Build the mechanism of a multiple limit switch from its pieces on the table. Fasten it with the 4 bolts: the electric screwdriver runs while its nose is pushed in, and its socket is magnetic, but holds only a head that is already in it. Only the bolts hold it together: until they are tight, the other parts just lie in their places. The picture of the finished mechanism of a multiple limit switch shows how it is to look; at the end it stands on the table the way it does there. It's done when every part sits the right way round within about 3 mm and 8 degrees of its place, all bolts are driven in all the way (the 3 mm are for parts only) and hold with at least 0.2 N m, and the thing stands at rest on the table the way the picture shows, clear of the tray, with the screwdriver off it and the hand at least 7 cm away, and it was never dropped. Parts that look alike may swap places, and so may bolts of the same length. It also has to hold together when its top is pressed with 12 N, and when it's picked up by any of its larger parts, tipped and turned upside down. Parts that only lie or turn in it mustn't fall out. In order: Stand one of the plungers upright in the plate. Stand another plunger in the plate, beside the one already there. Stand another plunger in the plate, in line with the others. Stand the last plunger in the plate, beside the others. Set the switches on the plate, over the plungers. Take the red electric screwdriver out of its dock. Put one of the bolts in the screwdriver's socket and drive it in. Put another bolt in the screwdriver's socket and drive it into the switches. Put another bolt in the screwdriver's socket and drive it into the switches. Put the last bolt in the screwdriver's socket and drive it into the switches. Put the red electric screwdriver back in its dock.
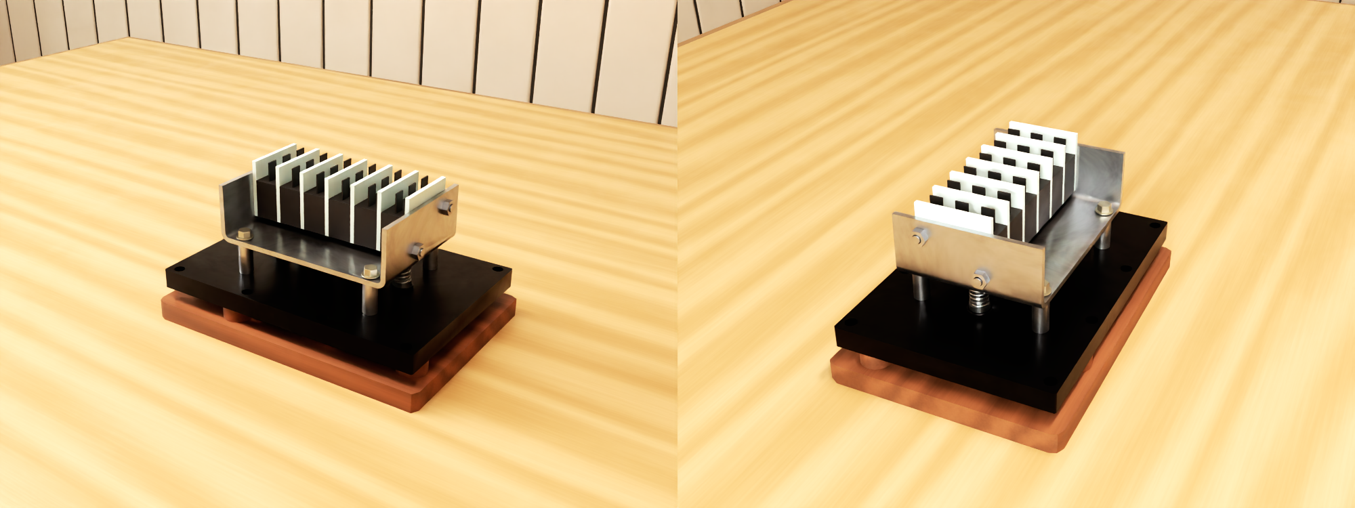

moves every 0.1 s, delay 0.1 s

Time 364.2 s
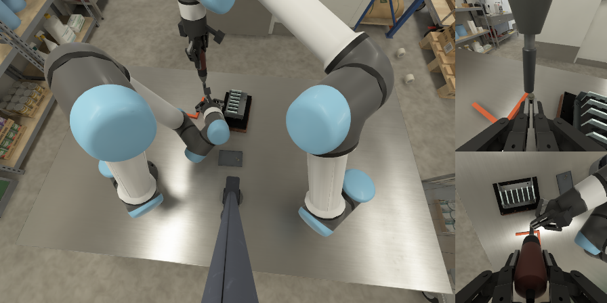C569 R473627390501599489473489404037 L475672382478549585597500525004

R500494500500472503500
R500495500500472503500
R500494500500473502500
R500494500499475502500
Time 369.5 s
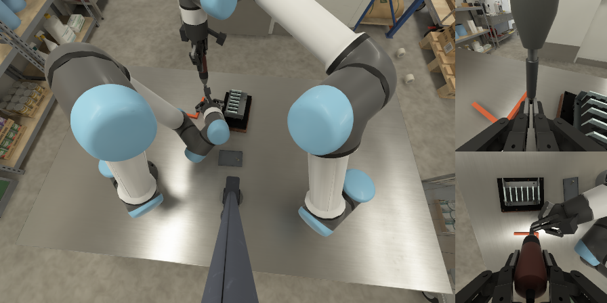C569 R473631390501599489467490406037 L475673382479549584597500525004

R500501500501524498500
R500501500501523498500
R500501500500521498500
R500501500500519498500
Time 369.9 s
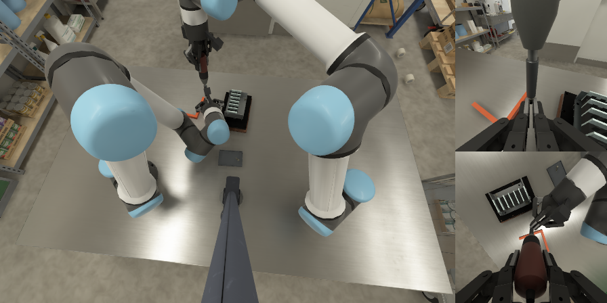C569 R473631390501599489434492425037 L475673382479549584597500525004

R500501500500517498500
R500500500500510499500
R500499500500503500500
hold
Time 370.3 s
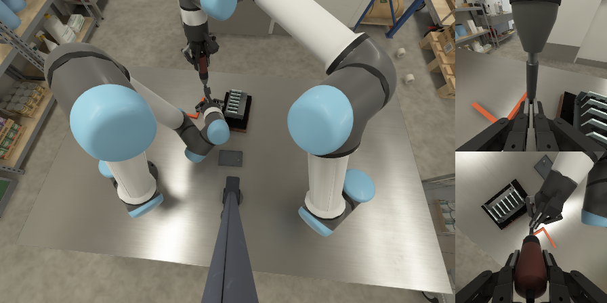C569 R474632390501599489425494434037 L475672382479549584597500525004

hold
hold
hold
hold
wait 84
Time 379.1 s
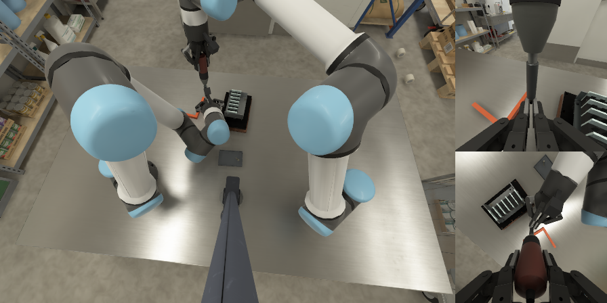C569 R474632390501599489425494434037 L475672382478549585597500525004

hold
hold
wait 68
L500501500500500500512
hold
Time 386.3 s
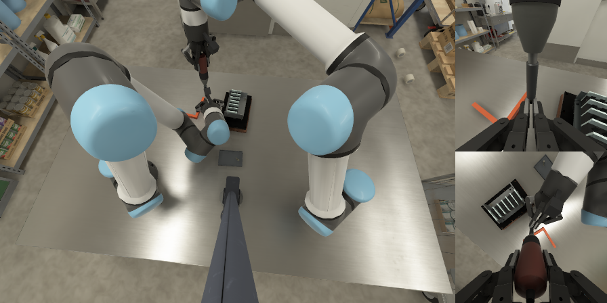C569 R474632390501599489425494434037 L475672382478549585597500525004

hold
hold
hold
hold
R500498500 L501499499
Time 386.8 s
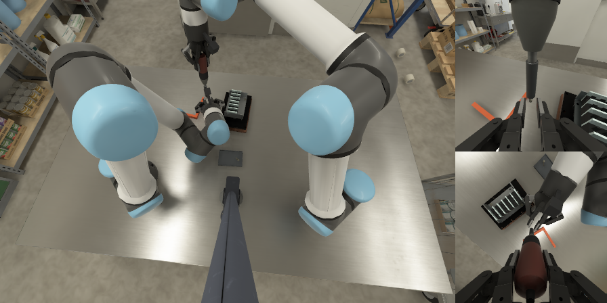C569 R473632390501599489425493434037 L475673382478549585597500525018

R500490501 L502495492
R501483502500499500500 L504491483499499498500
R509486504501494501500 L507491479499495491500
R519494507502487501500 L509495478498490483500
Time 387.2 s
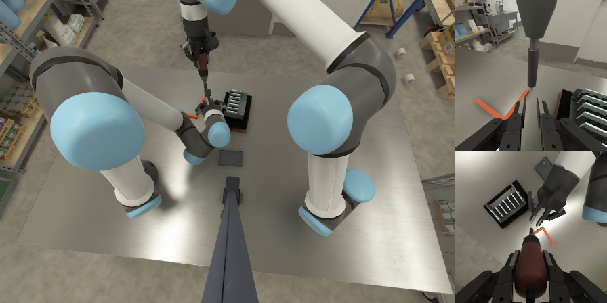C569 R476627391501600490430494429037 L477670374479551583595491530018

R530499510503480502500 L510500480497486476500
R538502512504475502500 L511503481497483471500
R540504512505474502500 L511505483496482470500
R539505511505474501500 L510505484496481470500
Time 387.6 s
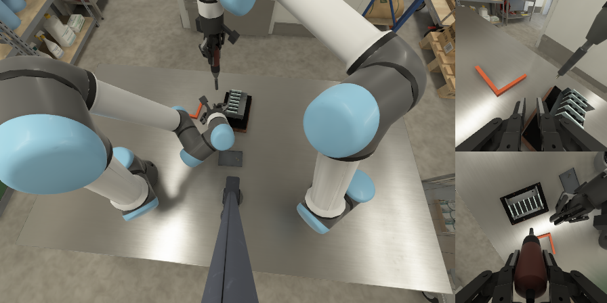C569 R490628396500600496456496410037 L481671367482561577577460550018

R533508510504478501500 L510505483496480471500
R524512508503484501500 L510506483496480473506
R513521504501491500500 L510506483495478473500
R503525502501497500500 L509506483495477474500
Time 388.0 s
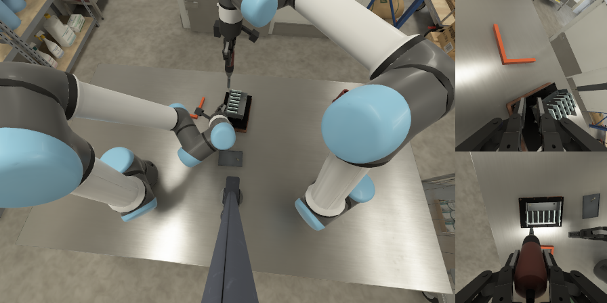C569 R500634399498600500480500402037 L486674360487572569536439571024

R499524500 L509505483495476475500
R499516499500500500500 L510506483494475476500
R500507499 L510506483493475477500
L509505483493474478500
